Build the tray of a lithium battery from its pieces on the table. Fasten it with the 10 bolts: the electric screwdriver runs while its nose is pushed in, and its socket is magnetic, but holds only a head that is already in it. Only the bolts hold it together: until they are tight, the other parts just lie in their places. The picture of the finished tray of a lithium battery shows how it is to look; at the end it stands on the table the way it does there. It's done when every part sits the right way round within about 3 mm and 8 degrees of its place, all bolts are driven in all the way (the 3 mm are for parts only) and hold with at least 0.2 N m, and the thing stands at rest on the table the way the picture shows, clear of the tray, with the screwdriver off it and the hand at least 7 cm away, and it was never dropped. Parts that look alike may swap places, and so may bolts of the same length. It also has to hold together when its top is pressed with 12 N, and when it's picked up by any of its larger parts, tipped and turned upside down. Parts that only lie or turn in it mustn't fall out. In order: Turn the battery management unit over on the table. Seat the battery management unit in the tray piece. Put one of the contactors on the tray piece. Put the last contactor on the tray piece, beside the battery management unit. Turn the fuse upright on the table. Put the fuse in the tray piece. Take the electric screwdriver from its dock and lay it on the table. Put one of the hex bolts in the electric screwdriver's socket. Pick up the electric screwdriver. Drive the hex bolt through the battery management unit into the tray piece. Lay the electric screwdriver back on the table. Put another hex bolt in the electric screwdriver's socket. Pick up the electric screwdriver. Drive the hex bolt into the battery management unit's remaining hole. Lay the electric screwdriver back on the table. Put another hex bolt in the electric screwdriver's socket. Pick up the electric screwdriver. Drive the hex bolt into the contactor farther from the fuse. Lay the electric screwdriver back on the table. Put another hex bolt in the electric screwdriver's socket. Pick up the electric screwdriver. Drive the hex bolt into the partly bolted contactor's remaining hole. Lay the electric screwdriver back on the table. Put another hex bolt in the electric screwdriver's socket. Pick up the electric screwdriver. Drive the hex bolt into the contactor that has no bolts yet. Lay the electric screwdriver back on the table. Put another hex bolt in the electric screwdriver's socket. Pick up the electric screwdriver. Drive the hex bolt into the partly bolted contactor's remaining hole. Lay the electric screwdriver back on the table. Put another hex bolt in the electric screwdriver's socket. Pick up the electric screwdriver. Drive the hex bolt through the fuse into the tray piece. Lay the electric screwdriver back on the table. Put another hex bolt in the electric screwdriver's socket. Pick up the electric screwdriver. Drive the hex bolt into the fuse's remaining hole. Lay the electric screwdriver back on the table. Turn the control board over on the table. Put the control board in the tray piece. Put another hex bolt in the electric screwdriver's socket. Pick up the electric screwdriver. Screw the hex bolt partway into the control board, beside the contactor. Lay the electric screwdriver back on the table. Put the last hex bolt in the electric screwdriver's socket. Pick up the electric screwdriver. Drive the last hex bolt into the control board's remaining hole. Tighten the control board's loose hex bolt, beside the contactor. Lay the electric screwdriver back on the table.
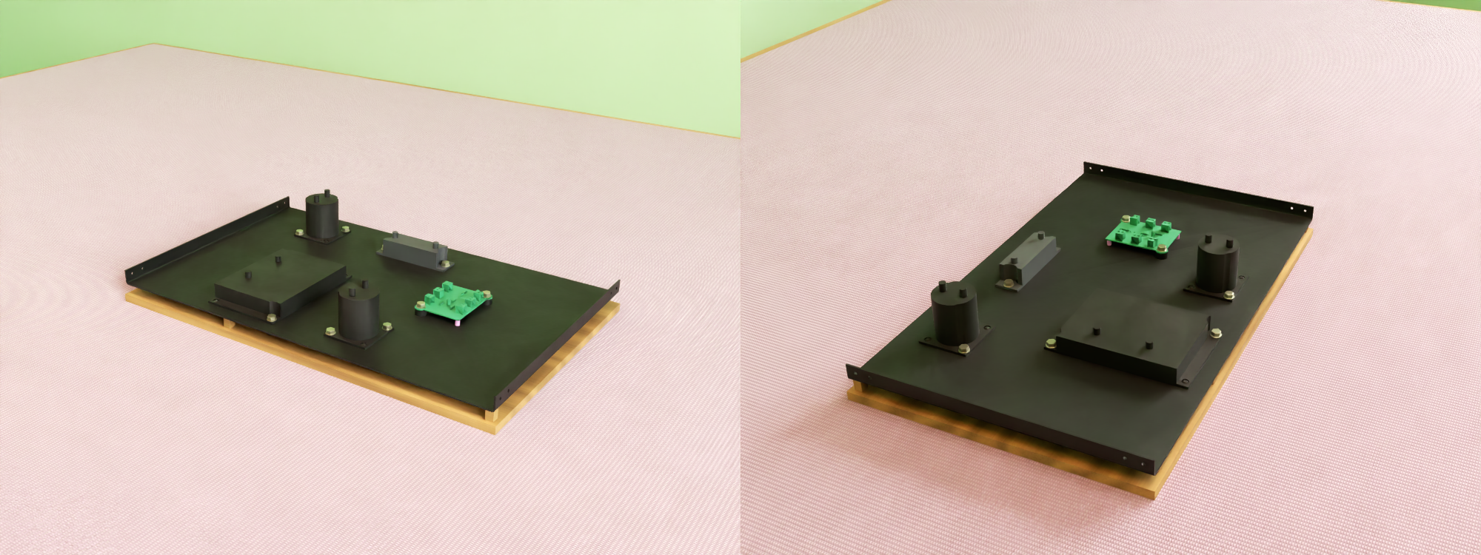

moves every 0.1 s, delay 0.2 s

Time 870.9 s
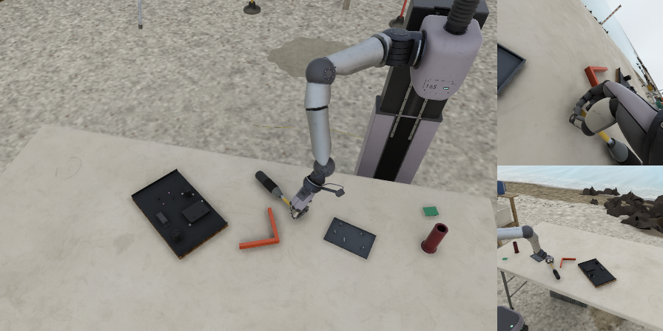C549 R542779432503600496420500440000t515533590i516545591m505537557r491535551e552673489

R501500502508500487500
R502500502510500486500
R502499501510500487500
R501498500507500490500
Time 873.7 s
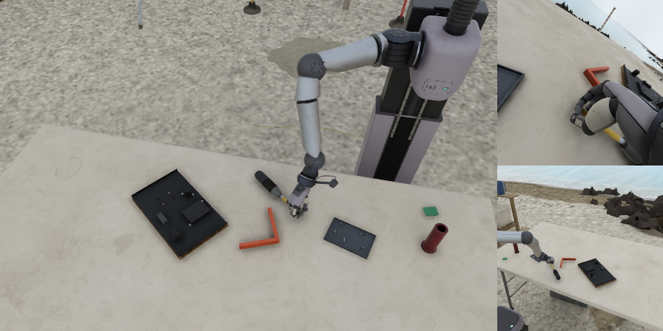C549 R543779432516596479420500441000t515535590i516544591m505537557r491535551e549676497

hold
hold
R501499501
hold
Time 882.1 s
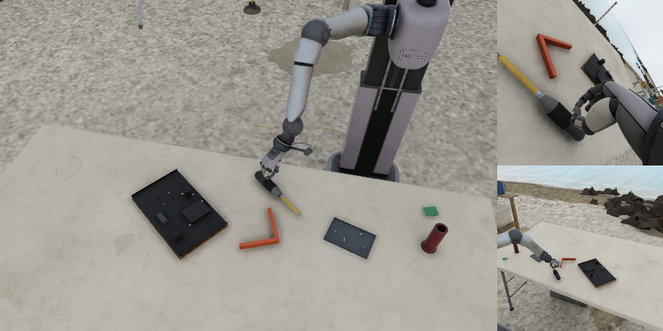C549 R518763463499600501420500440000t515531594i515550598m505535564r492533554e553662522

Rt500477500
Rt500486498i503508499r500534505
Rm501509500r501513498
Ri501501500r501508498
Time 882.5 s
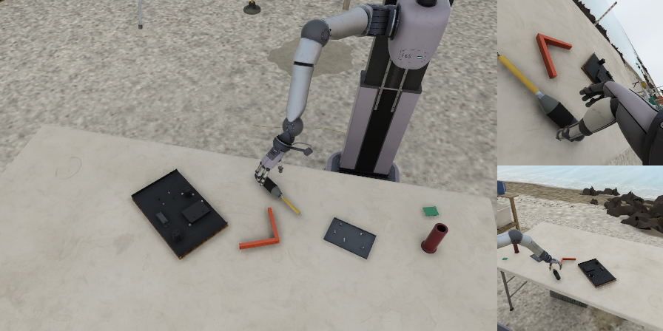C549 R518763463499600501420500440081t513493604i517588604m503586605r489582604e553662522

hold
hold
hold
hold
hold
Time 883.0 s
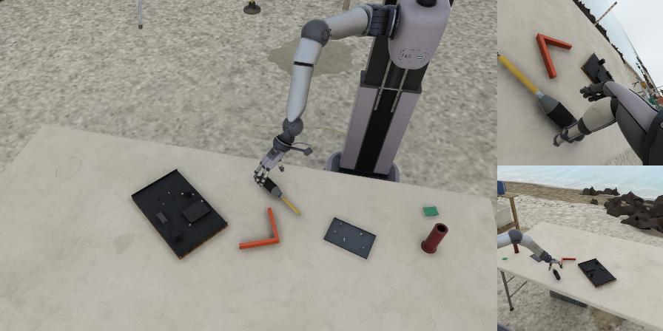C549 R518763463499600501420500440081t513489603i518589604m504589606r490590602e553662522

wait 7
R501505500t499508501i500492501m500492499r500491500
R501516500t499512501i500488501m500489499r500487500
R502525500t500514501i500487501m500489500r500488500
R502528501t500505501i500499500m500499500r500495500
R502525500t501517500i500492500m500495500r500496500
R502521500t502531496i499483499m500490499
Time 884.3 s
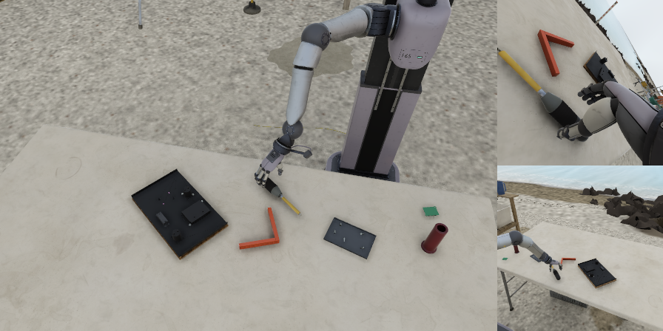C549 R518769463499600501420500440063t513502605i518576606m504578605r490578602e553668520

R502516500t503540490i499476498m500486499
Rt499490499i500504499m500499500
Rt499480501i501509500
Rt500500501i501495499m500499500r500491500
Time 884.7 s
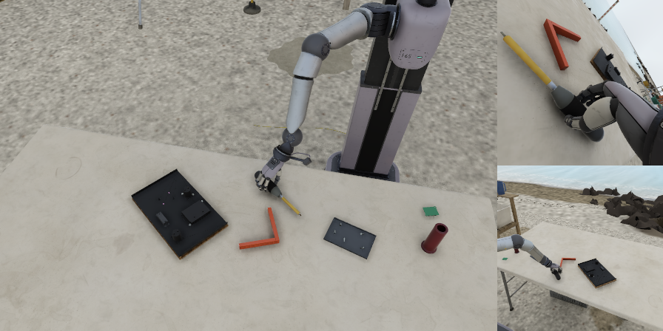C549 R519775463499600500420500440031t513523603i517566606m504568604r490575602e554673519

Rt502525494i500483498m500491499r500487500
Rt504542486i499475495m500486498
R501498501t504539483i499480495m500489498
Rt504533485i499476493m500491498r500494499
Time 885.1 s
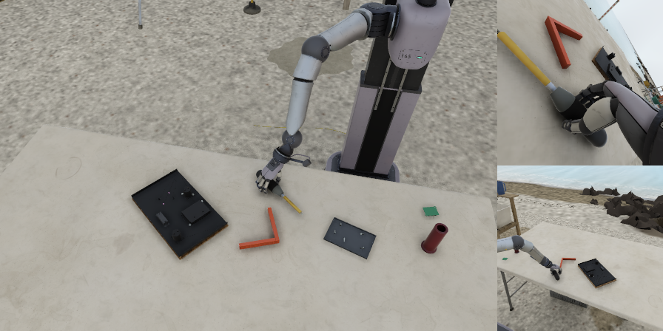C549 R519777463499600501420500440031t513521604i518564605m504566604r490566602e554674519

Rt503532485i500475493m500491498r500493499
hold
Rt503533485
R501497500
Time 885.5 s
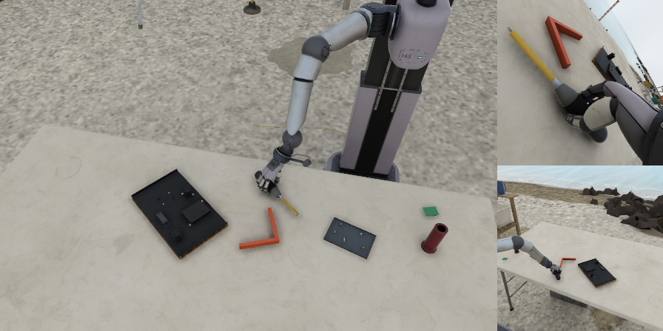C549 R519777463499600501420500440029t514523604i517564605m503565604r489564602e554674519

Ri499476493
hold
Rt502534484
hold
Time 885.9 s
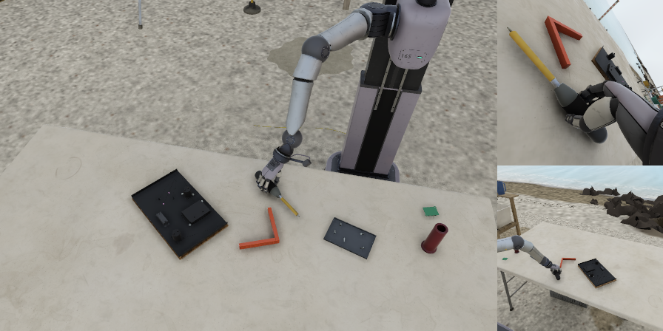C549 R518777463499600501420500440029t514522604i518563605m503564604r489564602e554674519

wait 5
R502496501
R502487502
R501476502t501533484
R501462502
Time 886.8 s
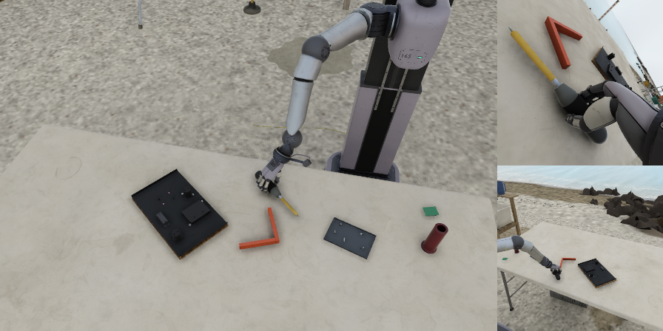C549 R519777463499600501420500440029t514523604i517564605m503564604r489564602e554674518

R501453503r501494499
R502448503502498501500
R502449503505496503500e507458505
R503455500509492507500
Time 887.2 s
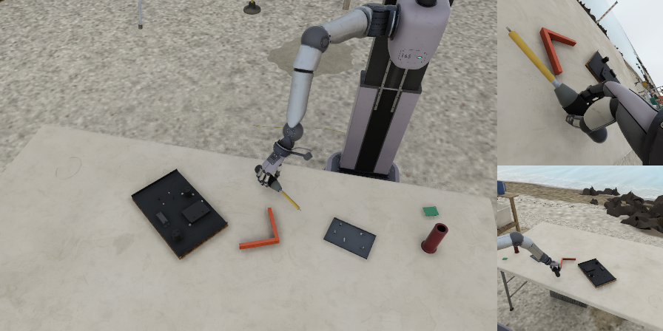C549 R519767463499600500420500440029t513522604i517563605m503564604r489564602e553665521

R504463499513488512500
R505472498517483517500
R506480498520479521500
R506485499521477525500
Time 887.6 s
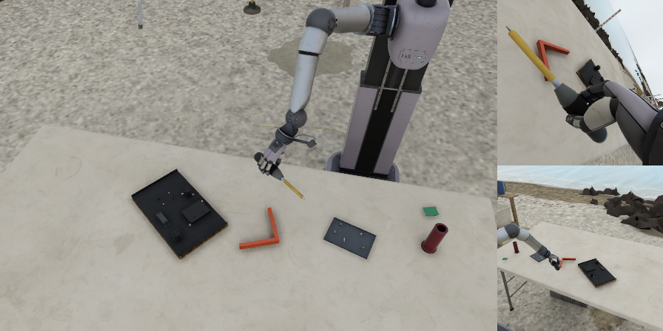C549 R519750464490599511427500432029t513523604i517563605m503564604r490564602e559649519

R506487499520475527500
R506488499518475529500
R506489500516475530500
R506489502513475531500t502533485
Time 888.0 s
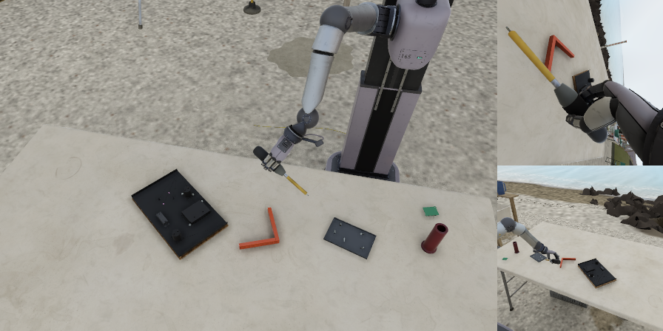C549 R519745463457586526449500414029t513523604i517563605m503564604r490564602e568646512

R505489503511475532500
R505489502508475532500
R505490502506475533500e512512487
R505491502504475533500
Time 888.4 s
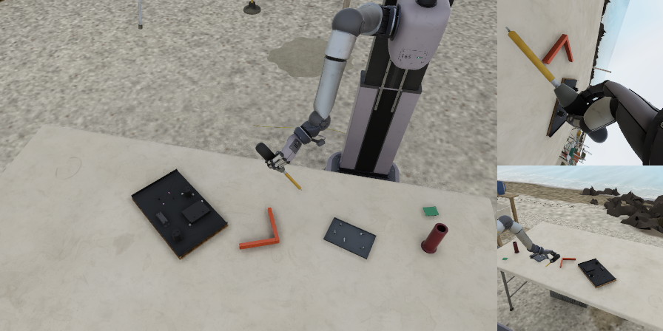C549 R519740463422559520476501403029t513523604i517563605m503564604r490564602e575647507

R504491503502475533500
R504493503499476531500
R503495503497478529500
R503501504496481524500
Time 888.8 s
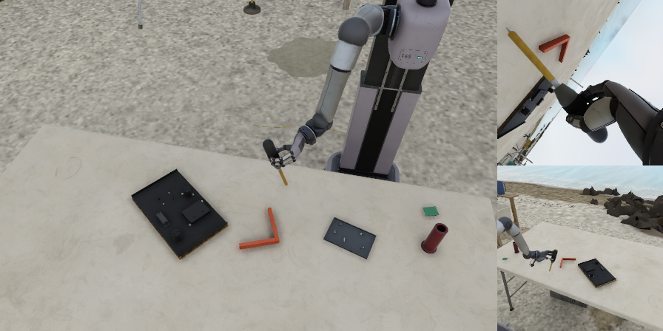C549 R520736463403523495506502400028t513523604i517563605m503564604r490564602e579654502

R502505503497486518500
R502505503498491511500
hold
hold
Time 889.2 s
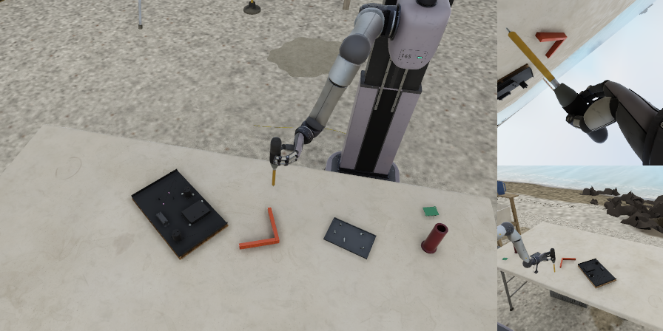C549 R520736463404496474526503404028t513523604i517563605m503564604r490564602e580666499

hold
R501499501
hold
hold
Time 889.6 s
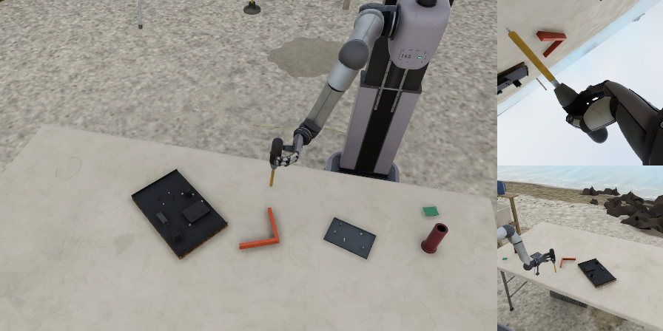C549 R521737463404493471528503404028t513523604i517563605m503564604r490564602e580667499

Rr500494499
hold
hold
Rt501533485
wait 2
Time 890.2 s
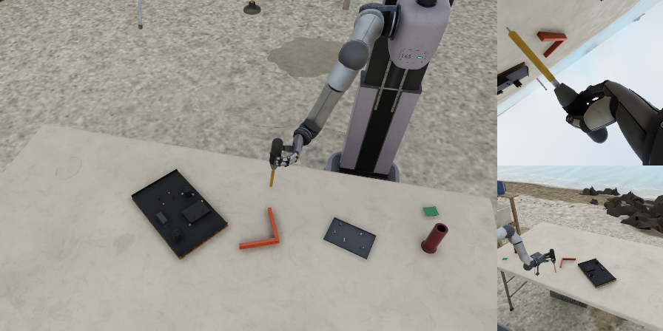C549 R521737463404493472528503404028t513523604i517563605m503564604r490564602e579667499

hold
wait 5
R502500501
R502502501
R502504500
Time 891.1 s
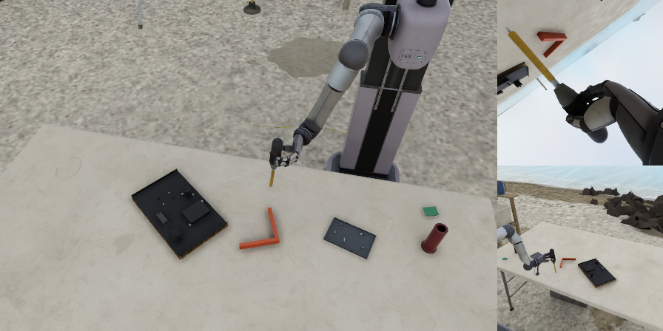C549 R521737463404493472528503404028t513523604i517563605m503564604r490564602e579667499

R501504500
R501504500
R501505500
R501505501
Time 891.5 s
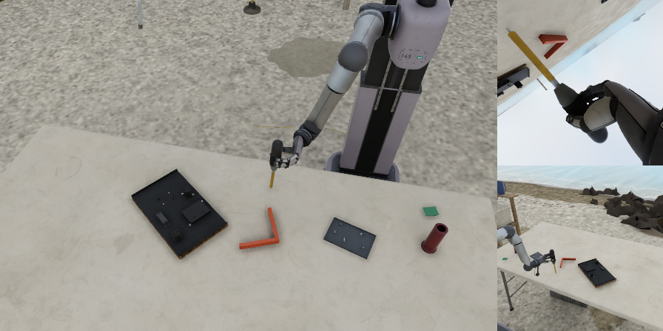C549 R521739463404493472528503404028t513523604i517563605m503564604r490564602e579669499

R501505501
hold
R501498501
hold
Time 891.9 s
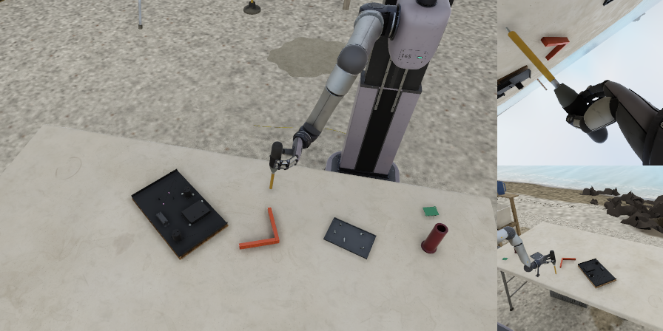C549 R521741463404493472528503404028t512523604i517563605m503564604r490564602e579671499

hold
hold
hold
R502498500
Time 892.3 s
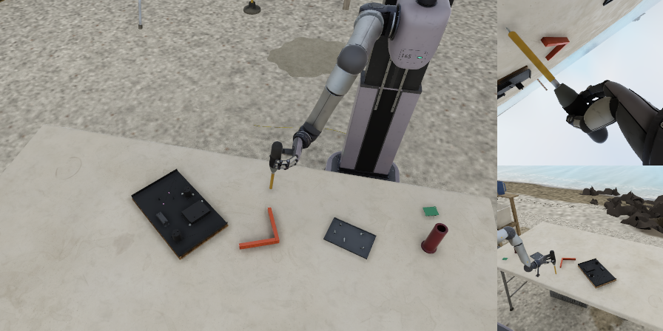C549 R520741463404493472528503404028t512523604i517563605m503564604r490564602e579670499

hold
hold
hold
hold
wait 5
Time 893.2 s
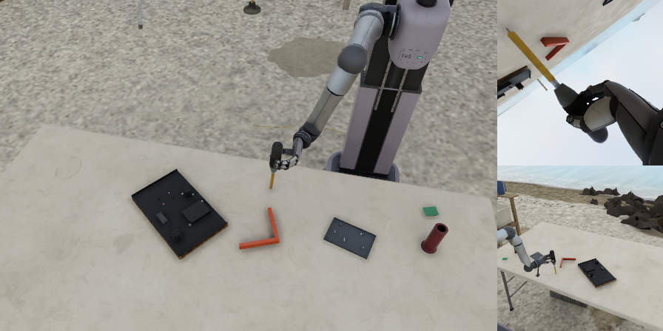C549 R521741463404493472528503404028t512523604i517563605m503564604r490564602e579670499

R501499501t501524491i500483496m500495499r500496499
Rt500507498i500495499m500498499r500499500
Rt500499500i500501500m500501500r500501500
Rt500498500i500502500m500502500r500502500
Rt500498500i500503500m500504500r500504500
Rm500503500r500503500
R500499500i500502500m500501500r500501500
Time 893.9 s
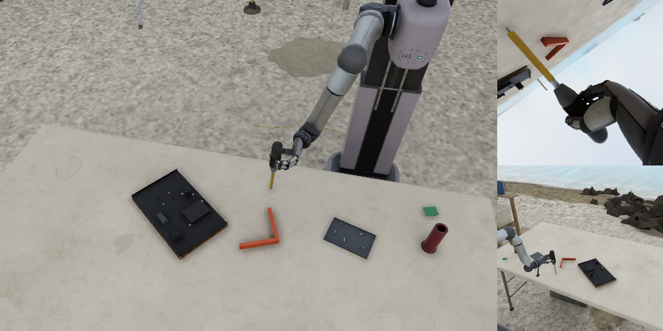C549 R521741463404493472528503404033t512520604i517565605m503566604r489565602e579671499

R493499497501500495500t500496500i500501500m500498500r500498500
R486498494501500491500t500495500i500498500m500497500
R481497492502500488500i500497500m500497501r500498500
R480498492502500488500
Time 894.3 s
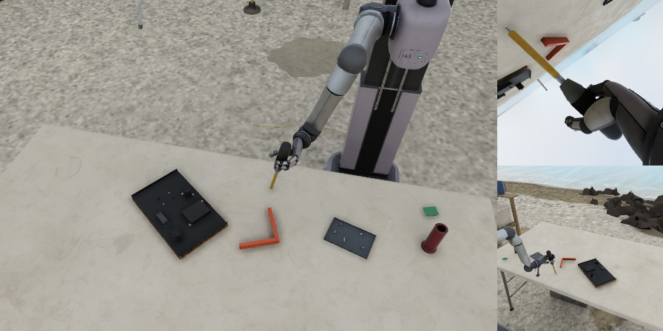C549 R519741462404496472528503404037t512518604i517567605m503567604r489567602e578669500

R486498494502500491500
hold
Rt501500501
Rt501499501i501495500m500495500r500495500
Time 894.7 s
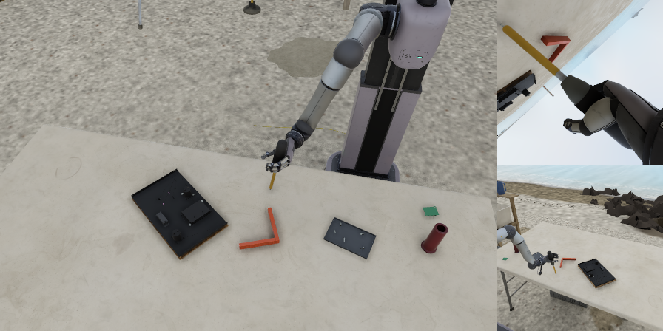C549 R513741460404508472528501404038t512514604i517565605m503564605r489565602e575666501

hold
Ri500495500m500495500r500495500
Ri500495500m500495500r500495500
Ri500496500m500495500r500495500
